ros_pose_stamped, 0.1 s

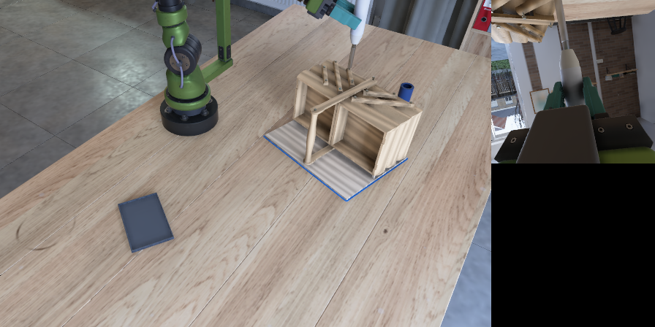R 363 246 1078, 89 23 -39, -25 97 0, 33. Camera 708 -728 1533, -41 59 -69, 82 57 1
pose: {position: {x: 0.3632, y: 0.2459, z: 1.0778}, orientation: {x: -0.103, y: 0.828, z: 0.069, w: 0.546}}
gripper: {position: 0.0332}

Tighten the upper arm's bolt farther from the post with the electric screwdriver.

pose: {position: {x: 0.3638, y: 0.2451, z: 1.0748}, orientation: {x: -0.103, y: 0.828, z: 0.068, w: 0.547}}
gripper: {position: 0.0000}
